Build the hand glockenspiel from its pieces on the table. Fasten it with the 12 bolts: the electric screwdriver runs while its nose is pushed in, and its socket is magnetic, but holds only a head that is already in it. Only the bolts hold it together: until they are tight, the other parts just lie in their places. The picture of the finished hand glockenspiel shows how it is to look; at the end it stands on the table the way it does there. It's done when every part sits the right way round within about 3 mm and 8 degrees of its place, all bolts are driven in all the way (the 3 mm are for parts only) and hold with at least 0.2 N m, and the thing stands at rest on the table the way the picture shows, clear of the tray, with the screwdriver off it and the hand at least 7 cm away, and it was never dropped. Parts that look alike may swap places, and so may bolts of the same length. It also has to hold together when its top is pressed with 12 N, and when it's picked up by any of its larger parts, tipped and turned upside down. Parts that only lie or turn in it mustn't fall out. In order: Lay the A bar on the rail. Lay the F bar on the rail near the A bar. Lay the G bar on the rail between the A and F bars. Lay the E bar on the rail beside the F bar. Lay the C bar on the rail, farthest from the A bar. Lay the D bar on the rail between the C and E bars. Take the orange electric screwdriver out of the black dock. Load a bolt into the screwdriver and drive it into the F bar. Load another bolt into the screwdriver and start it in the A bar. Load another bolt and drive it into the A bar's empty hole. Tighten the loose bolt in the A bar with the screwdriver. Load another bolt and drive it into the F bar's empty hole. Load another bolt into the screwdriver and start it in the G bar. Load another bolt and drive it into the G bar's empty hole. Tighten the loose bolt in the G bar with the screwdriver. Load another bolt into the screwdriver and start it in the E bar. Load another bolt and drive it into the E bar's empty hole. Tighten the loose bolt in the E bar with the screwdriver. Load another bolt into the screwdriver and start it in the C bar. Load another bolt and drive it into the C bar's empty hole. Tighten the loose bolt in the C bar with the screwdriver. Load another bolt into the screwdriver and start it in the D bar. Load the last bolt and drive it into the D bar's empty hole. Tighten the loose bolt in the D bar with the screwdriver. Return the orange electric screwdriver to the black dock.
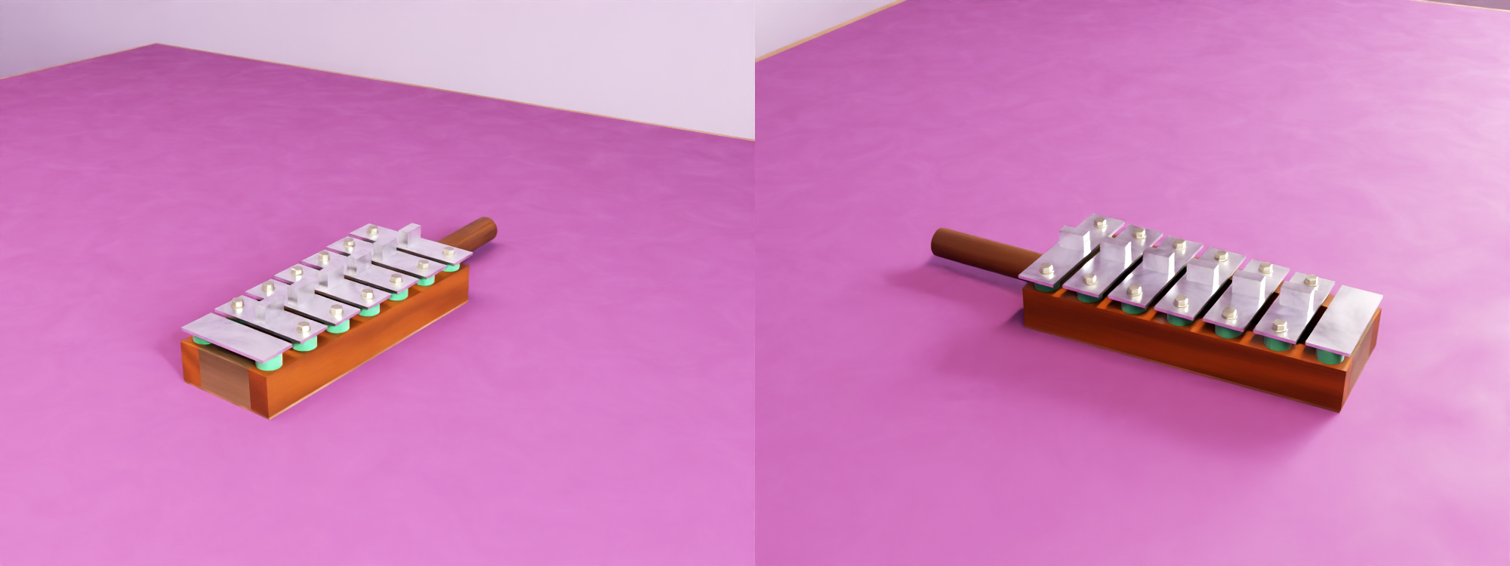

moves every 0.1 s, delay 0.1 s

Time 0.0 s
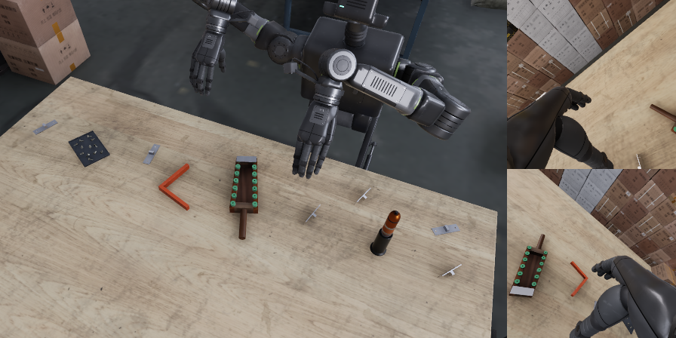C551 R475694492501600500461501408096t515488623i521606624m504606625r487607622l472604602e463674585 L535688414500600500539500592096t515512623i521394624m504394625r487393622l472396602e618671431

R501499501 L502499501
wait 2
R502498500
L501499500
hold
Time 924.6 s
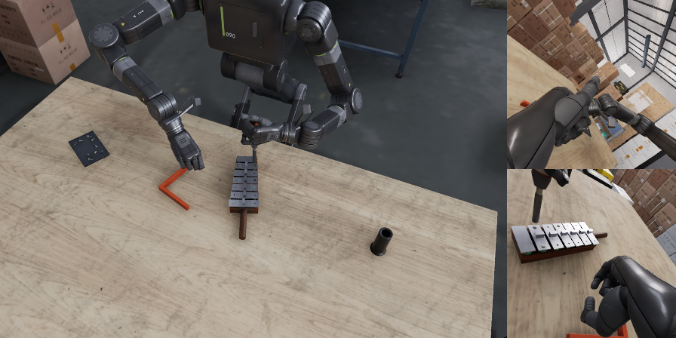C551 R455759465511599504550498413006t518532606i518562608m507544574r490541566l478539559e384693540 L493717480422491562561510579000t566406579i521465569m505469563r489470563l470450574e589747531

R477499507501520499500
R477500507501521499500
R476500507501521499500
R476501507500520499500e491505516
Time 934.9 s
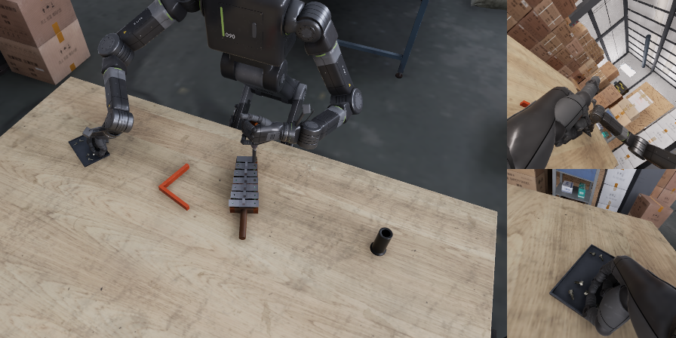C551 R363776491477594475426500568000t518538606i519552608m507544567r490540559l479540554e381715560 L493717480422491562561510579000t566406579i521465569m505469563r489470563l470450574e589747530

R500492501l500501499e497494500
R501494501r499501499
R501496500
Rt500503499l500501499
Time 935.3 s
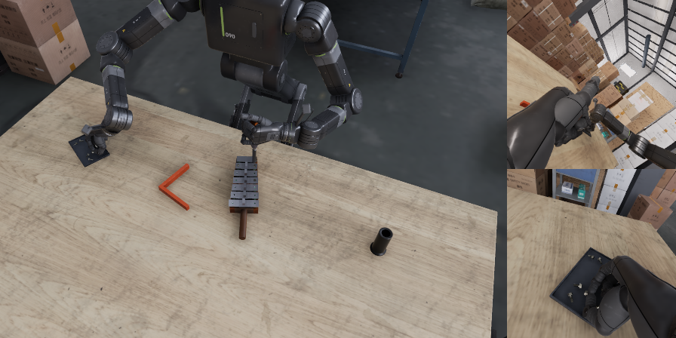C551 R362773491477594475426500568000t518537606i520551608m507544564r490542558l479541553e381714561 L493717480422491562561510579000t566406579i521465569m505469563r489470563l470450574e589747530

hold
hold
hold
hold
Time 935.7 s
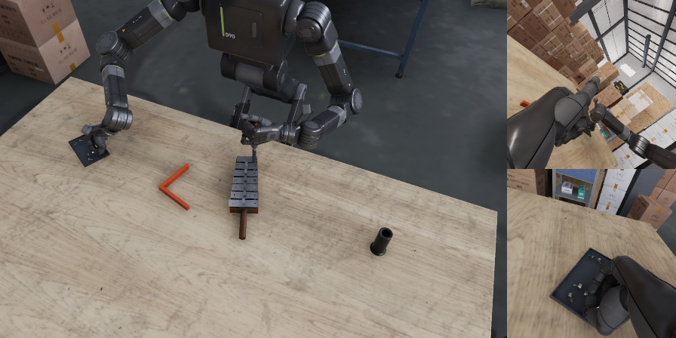C551 R362773491477594475426500568000t518537606i520551608m507544564r490542558l478541552e381714560 L493717480422491562561510579000t566406579i521465569m505469563r489470563l470450574e589747530

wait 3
Ri500496497
hold
Ri501496497
hold
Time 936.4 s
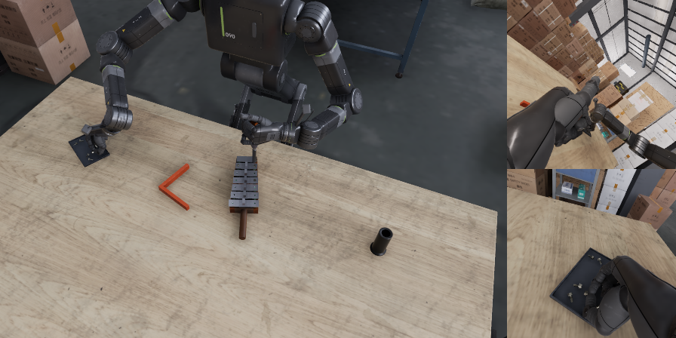C551 R362773491477594475426500568000t517537606i519551608m507544564r490542558l478541552e381714560 L493717480422491562561510579000t566406579i521465569m505469563r489470563l470450574e589747530

hold
hold
hold
hold
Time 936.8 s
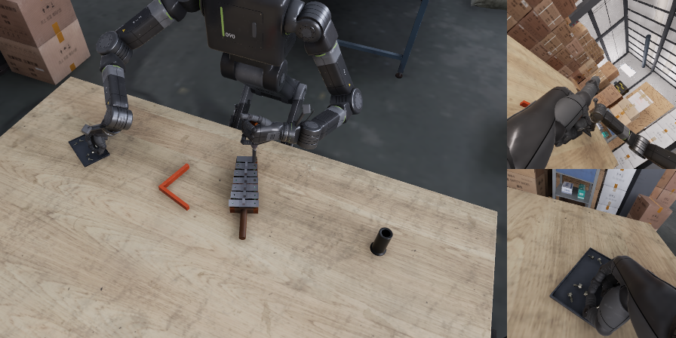C551 R362773491477594475426500568000t517537606i520551608m507544564r490542558l478541552e381714560 L493717480422491562561510579000t566406579i521465569m505469563r489470563l470450574e589747530

hold
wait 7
Rt501503499
hold
hold
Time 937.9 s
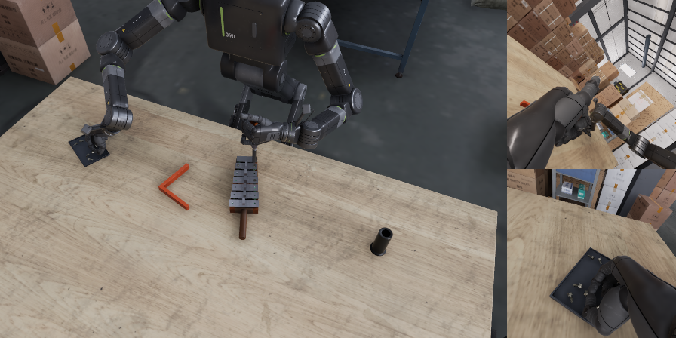C551 R362773491477594475426500568000t518537606i520551608m507544564r490542558l478541552e381714560 L493717480422491562561510579000t566406579i521465569m505469563r489470563l470450574e589747530

hold
hold
Rt500503499
hold
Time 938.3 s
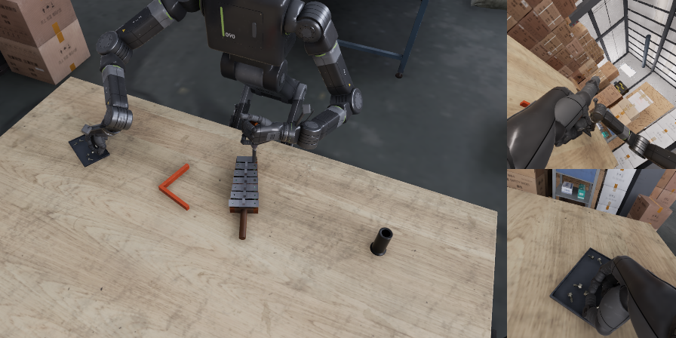C551 R362773491477594475426500568000t518537606i520551608m507544564r490542558l478541552e381714560 L493717480422491562561510579000t566406579i521465569m505469563r489470563l470450574e589747530

hold
hold
R500497501 L500496498
R501494501499499500500 L500492495500501500500
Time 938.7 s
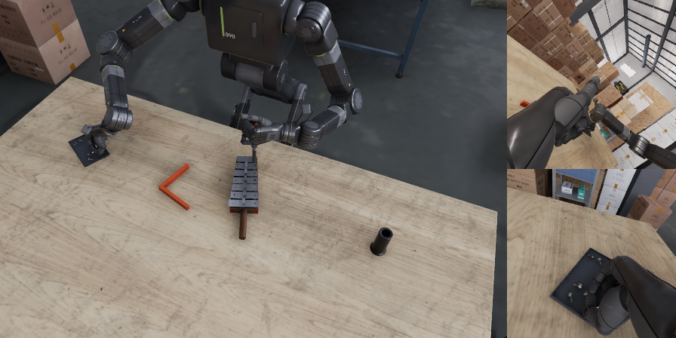C551 R363773491477594475426500568000t518537606i520551608m507544564r490542558l478541552e380714561 L493717480422491562561510579000t566406579i521465569m505469563r489470563l470450574e589747530

R504489499497498499500 L498483489500503500500
R508484497495495498500 L494474483499504500500
R514480496493492497500 L492466476499505499500
R519479495490489496500 L491461469500506499500
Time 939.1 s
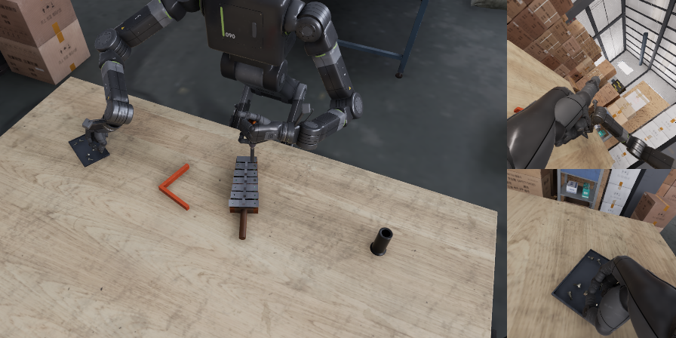C551 R366767489481593467422506562000t518537606i520551608m507544564r490542558l478541552e378712564 L491708473425491566565510575000t566406579i521465569m505469563r489470563l470450574e587745518

R522481495488487495500 L491462464500507500500
R523482495487486494500 L489466459499507500500
R524483496487486494500 L487475454499507500500
R524481495487486494500e491490521 L486483449500507500500
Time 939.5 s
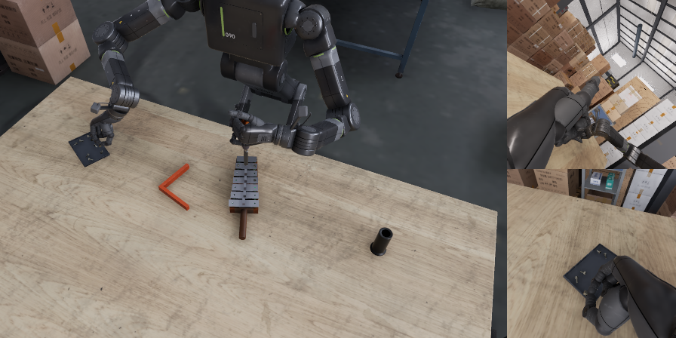C551 R376760486495586449413521545000t518537606i520551608m507544564r490542558l478541552e375710572 L487695457432491573572510568000t566406579i521465569m505469563r489470563l470450574e577738496

R523481495487486494500 L485490449500506500500
R523481495487486494500 L485493453499506500500
R524482496486486495500 L486495464499505499500
R524482495486486495500 L490496476499503499500
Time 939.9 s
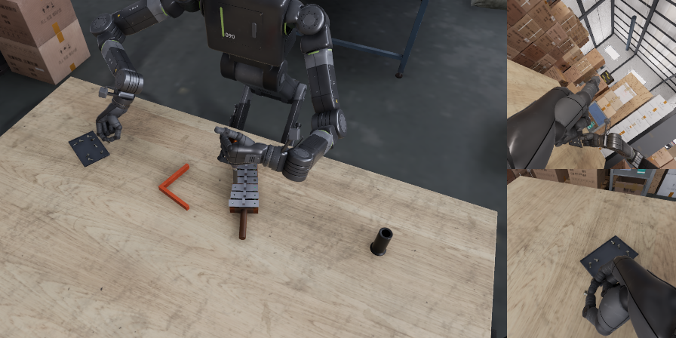C551 R386752483513575435409534522000t518537606i520551608m507544564r490542558l478541552e372706580 L481692438440490579578511561000t566406579i521465569m505469563r489470563l470450574e562728480

R523482495486486494500 L495497488
R521483495487486494500 L499498496
R522483494487486495500
R523484492487486495500
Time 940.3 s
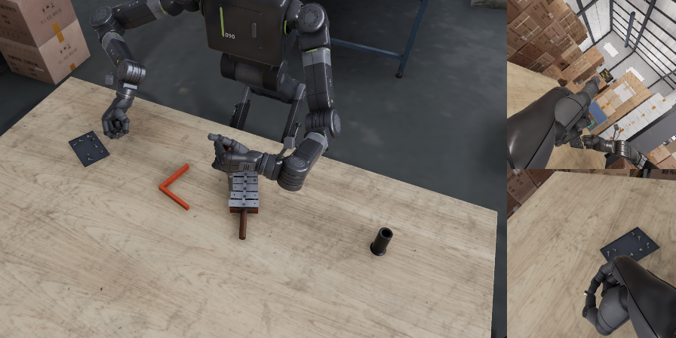C551 R396745480531561427410543497000t518537606i520551608m507544564r490542558l478541552e371704587 L479692434440491580579510560000t566406579i521465569m505469563r489470563l470450574e559725477

R525485491486486494500
R526488491486486494500e499498508
R527492491487486495500
R528497491487486495500
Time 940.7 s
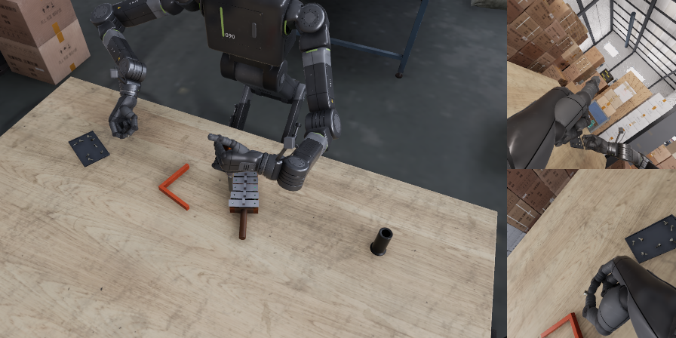C551 R407740476550544425416547471000t518537606i520551608m507544564r490542558l478541552e371704590 L479692434440491580579510561000t566406579i521465569m505469563r489470563l470450574e559725477

R529500490487486494500
R529500490486486494500
R529500490486486495500
R530501490486486495500
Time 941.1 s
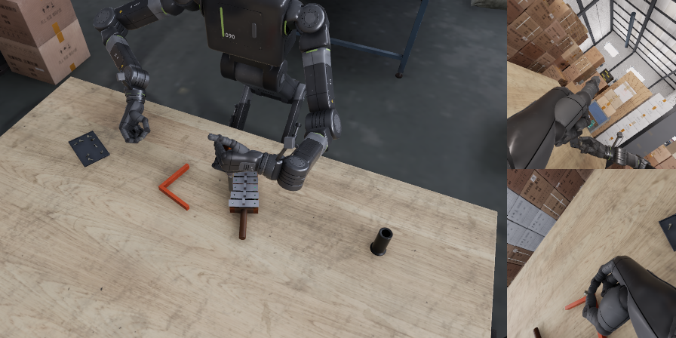C551 R419739472567525430428545447000t518537606i520551608m507544564r490542558l478541552e373709590 L479692434440491580579510561000t566406579i521465569m505469563r489470563l470450574e559725477

R530502491487486495500
R530502491487486494500
R529502491487486494500
R530501490487486494500
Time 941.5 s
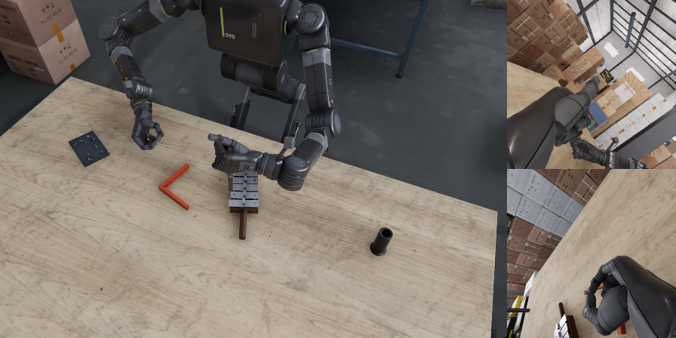C551 R432740468581508442444538426000t518537606i520551608m507544564r490542558l478541552e377717586 L479692434440491580579510561000t566406579i521465569m505469563r489470563l470450574e559725477

R530501489487486495500
R531502489486486495500
R530503489486486495500
R530503489487486495500
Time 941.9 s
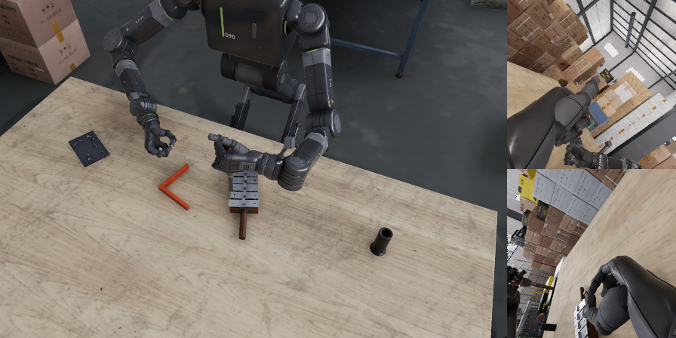C551 R444740464591492460463526411000t518537606i520551607m507544564r490542558l478541552e382723576 L479692434440491580579510561000t566406579i521465569m505469563r489470563l470450574e559725477

R530500489487486495500e518514471
R530500490487486494500
R528500490488487494500
R525500489489489495500
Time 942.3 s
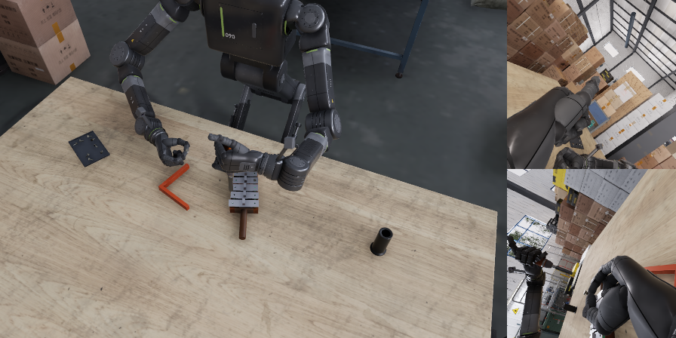C551 R456740460596479481483511402000t518537606i520551607m507544564r490542558l478541552e390728564 L479692434440491580579510561000t566406579i521465569m505469563r489470563l470450574e559725478

R520500491491491497500
R514500494494493498500 Lm500498496
R507499498497497499500
R503498500
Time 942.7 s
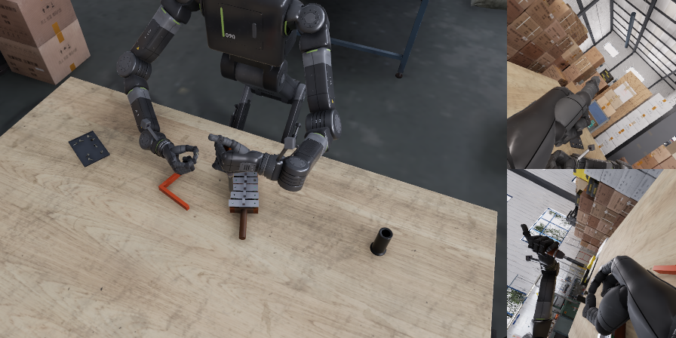C551 R463741458596474492493502400000t518537606i520551607m507544564r490542558l478541552e396730556 L480692434440491580579510561000t566406579i521465569m505469563r489470563l470450574e559725478

R501498501499500500500 Lr500498496
hold
hold
Lm500498496
L500498501
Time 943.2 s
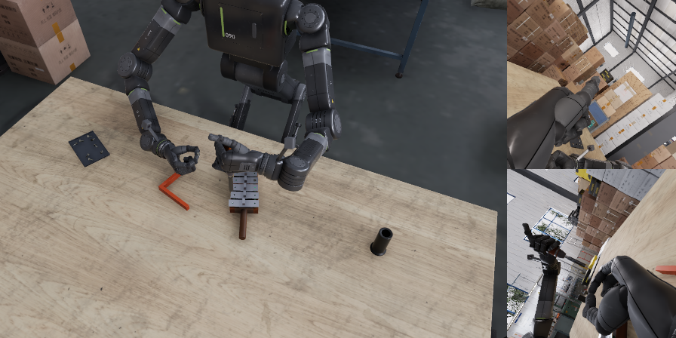C551 R463740457596474493493501400000t518537606i520551607m507544564r490542558l478541552e396730556 L480692434440491579579510561000t566406579i521465569m505469563r489470563l470450574e559725478

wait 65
L499497505
L497495509
L491494516500501500500
L484494522500501499500
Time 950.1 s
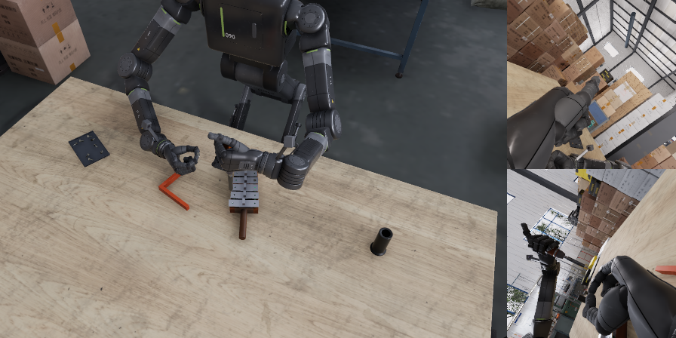C551 R463740457596474493493502400000t518537606i520551607m507544564r490542558l478541552e396730556 L479691436440491580579510561000t566406579i521465569m505469563r489470563l470450574e559727479

L476494530501501499500
L471495535501501499500e498510509
L468496538
L468496538500501499500
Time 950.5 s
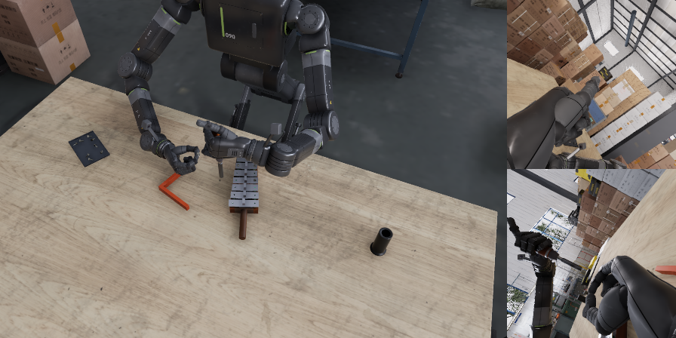C551 R463740458596474493493501400000t518537606i520551607m507544564r490542558l478541552e396730556 L469690448441490580580509559000t566406579i521465569m505469563r489470563l470450574e558731482

L469497539500501498500
L473498539501501498500
L478500534m500498496
L482502527
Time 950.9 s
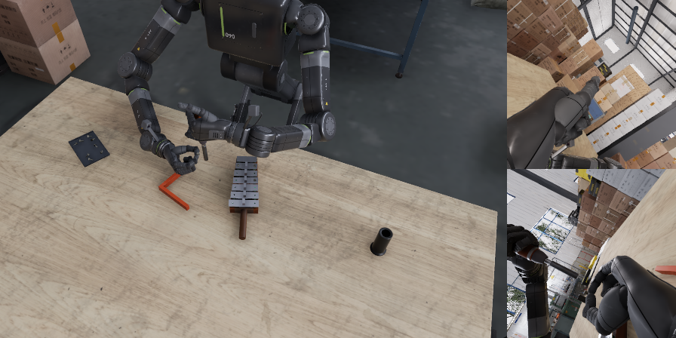C551 R463740458596474493493501400000t518537606i520551607m507544564r490542558l478541552e396730556 L457689464442490581581506558000t566406579i521465569m505469562r489470563l470450574e555735486

L487505518
L492506510500501499500
L497506504
L500505502
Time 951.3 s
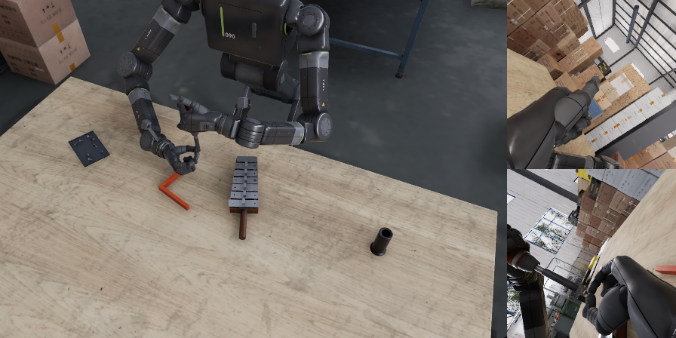C551 R463740458596474493493502400000t518537606i520551607m507544564r490542558l478541552e396730555 L452692470443490582582505558000t566406579i521465569m505469562r489470563l470450574e553737488

hold
hold
Li500499496
hold
hold
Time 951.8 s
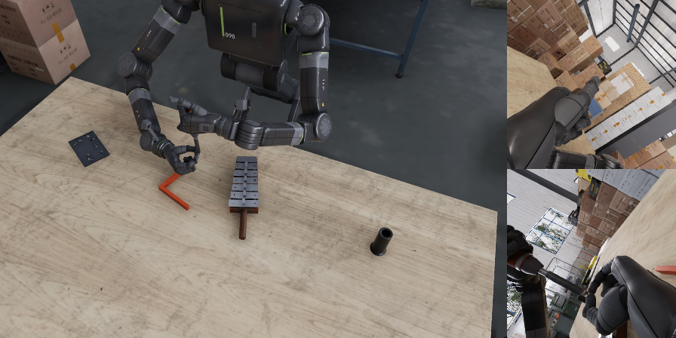C551 R463740458596474493493501400000t518537606i520551607m507544564r490542558l478541552e396730555 L452693470443490582582505558000t566406579i521465568m505469562r489470562l470450574e554737488

Lm500498496
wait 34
R501497501
R503496501
R503496501
R502496501
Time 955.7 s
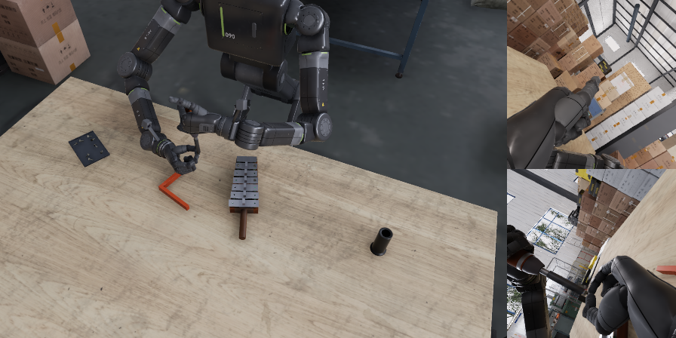C551 R463740458596474493493502400000t518537606i520551607m507544564r490542558l478541552e396730556 L452693470443490582582505558000t566406579i521465568m505469562r489470562l470450574e554737488

hold
hold
hold
hold
R501498501501503500500
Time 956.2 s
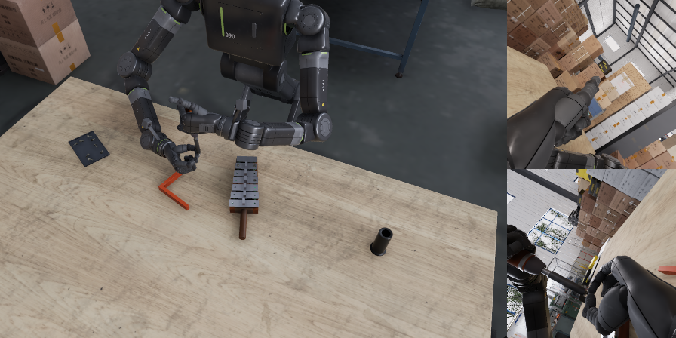C551 R464739458596474493493501400000t518537606i520551607m507544564r490542558l478541552e396730556 L452693470443490582582505558000t566406579i521465568m505469562r489470562l470450574e554737488

R502497501501506501500
R501497502500509501500
R501498503500509500500
R500499502500503500500
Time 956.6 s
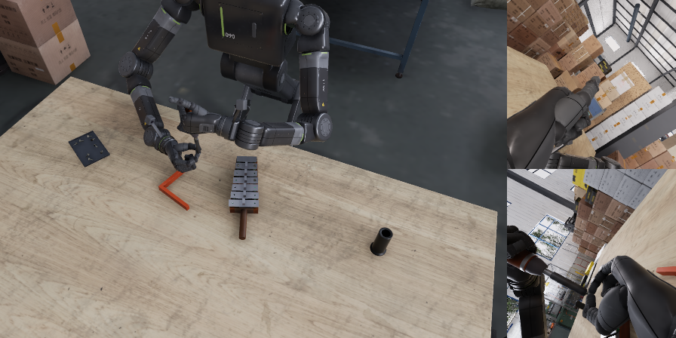C551 R464738457595475482482502402000t518537606i520551607m507544564r490542558l478541552e396733560 L452693470443490582582505558000t566406579i521465568m505469562r489470562l470450574e554737488

R500498500500494500500
R499498498499487499500 L500499500
R499498498499484499500
R500498499499485500500
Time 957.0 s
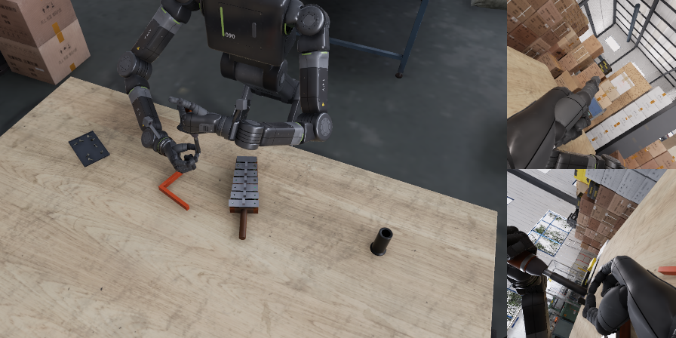C551 R463738457596474496496502400000t518537607i520551607m507544564r490542558l478541552e395729554 L452693470443490582582505558000t566406579i521465568m505469562r489470562l470450574e554737488

R501498500500489500500
R501499501500498500500
R501499503500507501500
R501498503501512501500
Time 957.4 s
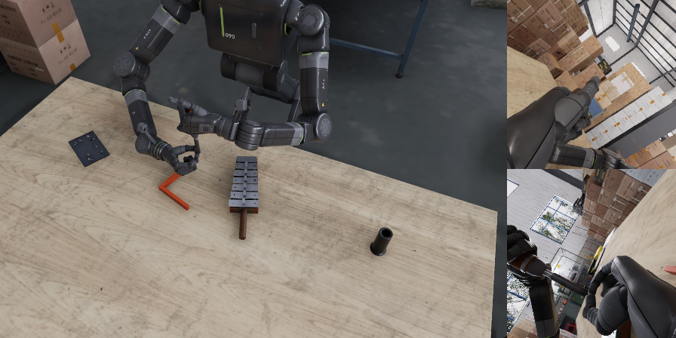C551 R464738457597474500501502400000t517537607i520551607m507544564r490542558l478541552e395727552 L452693470443490582582505558000t566406579i521465568m505469562r489470562l470450574e554737488

R501498503501513501500
R501498502500507500500
R500499501499500500500
R500499500499497500500
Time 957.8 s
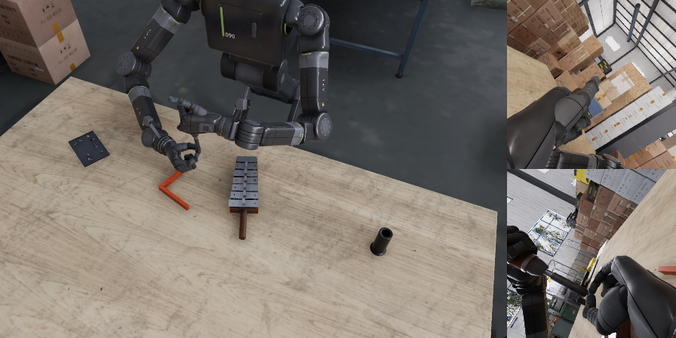C551 R464738458596475491491502400000t517537607i520551607m507544564r490542558l478541552e395730556 L452693470443490582582505558000t566406579i521465568m505469562r489470562l470450574e554737488

R500501500500497500500 L501499501499500501500m500498496
R500502501
R500503501i500497498
R501504501t501504498
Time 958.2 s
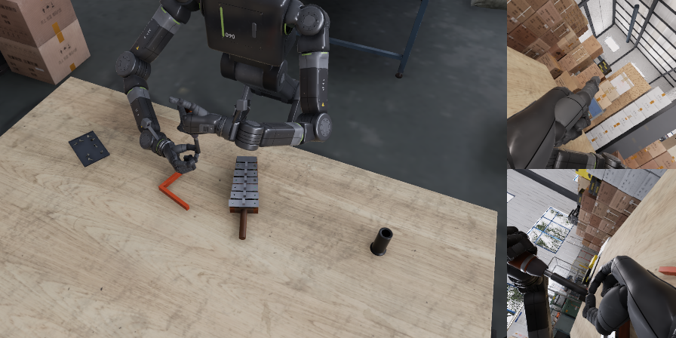C551 R463739458596475493493502400000t518537607i520551607m507544564r490542558l478541552e395729555 L452693470443490581581506558000t566406579i521465568m505469562r489470562l470450574e554737488

R501504501
R501503501t500504498i500498500
R501504501m500501500 Lr500498496
hold
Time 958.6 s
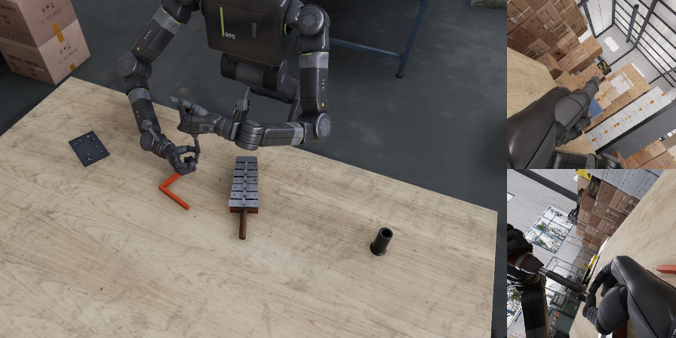C551 R463741458596475493493502400000t518539606i519550607m507544564r490542558l478541552e396730555 L452693470443490582581506558000t566406579i521465568m505469562r489470562l470450574e554737488

R501501501t500504498
hold
hold
hold
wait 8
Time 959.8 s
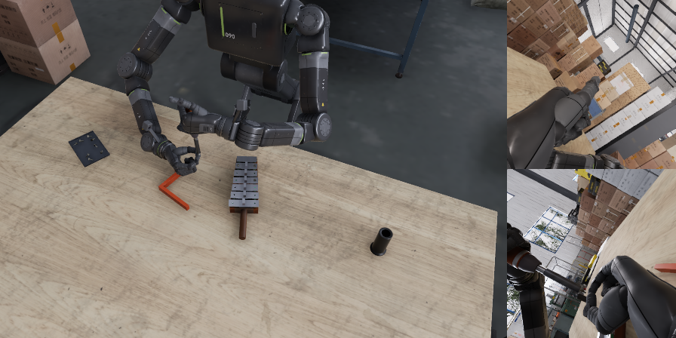C551 R464742458596475493493502400000t517539606i519550607m507545564r490542558l478541552e396730555 L452693470443490582581506558000t566406579i521465568m505469562r489470562l470450574e553737488

hold
hold
hold
hold
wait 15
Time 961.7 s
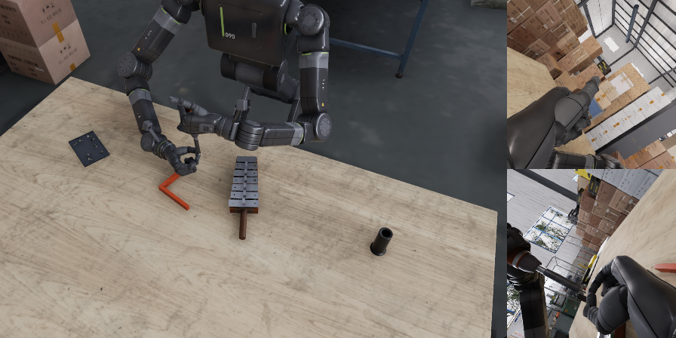C551 R464742458596475493493502400000t517539606i519550607m507545564r490542558l478541552e396730555 L452693470443490582581506558000t566406579i521465568m505469562r489470562l470450574e554737488

hold
hold
hold
hold
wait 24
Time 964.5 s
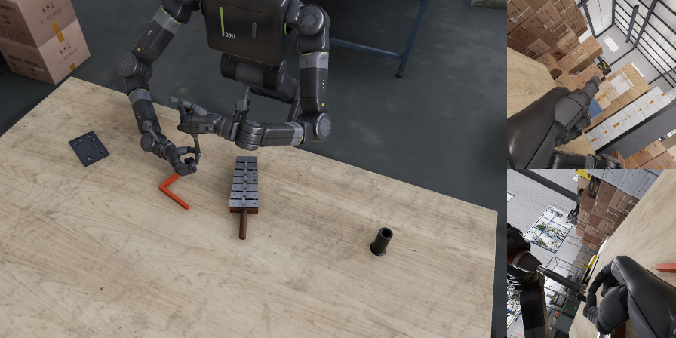C551 R464742458596475493493502400000t517539606i519550607m507545564r490542558l478541552e396730555 L452693470443490582581506558000t566406579i521465568m505469562r489470562l470450574e554737488

hold
hold
hold
hold
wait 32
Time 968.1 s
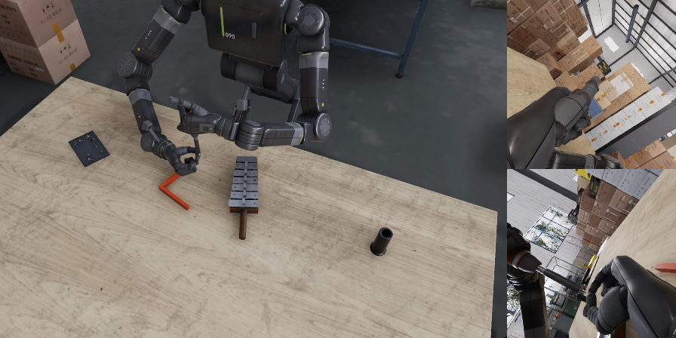C551 R464742458596475493493502400000t517539606i519550607m507545564r490542558l478541552e396730555 L452693470443490582581506558000t566406579i521465568m505469562r489470562l470450574e554737488

hold
hold
hold
hold
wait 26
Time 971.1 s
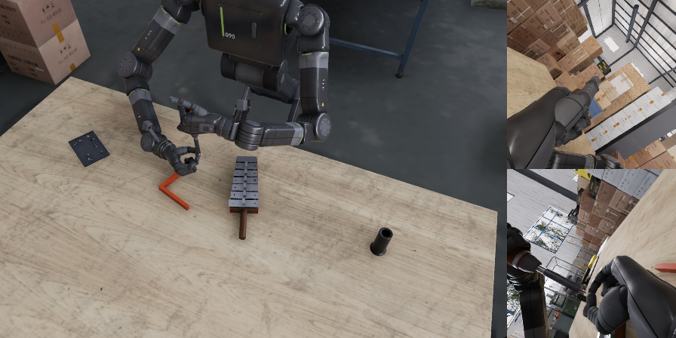C551 R464742458596475493493502400000t517539606i519550607m507545564r490542558l478541552e396730555 L452693470443490582581506558000t566406579i521465568m505469562r489470562l470450574e554737488

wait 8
R498499501 L502499501
R495501502 L505499500499499500500
R493503504500501501500 L513501499499497500500
R493505507501502503500 L522503498499495500500
